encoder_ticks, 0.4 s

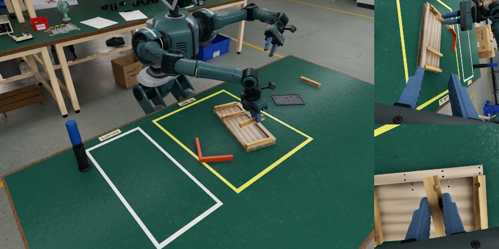R joints 100 24 -107 57 -65 70 -42, 630 -147 848, 13 26 -96, 94 -34 3, 18. L joints 105 70 -95 103 -38 55 2, 476 196 996, 22 -84 -50, -42 -55 72, 36. Torso joints 256. Base. Camera 1057 -1053 1535, -54 59 -60, 75 67 -1
3183,2322,827,2697,1304,2842,1571,18,3239,2849,963,3221,1617,2674,2072,36,256,0,0,2048

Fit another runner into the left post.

3139,2307,816,2635,1303,2827,1608,1,3239,2849,963,3221,1617,2674,2072,36,256,0,0,2048
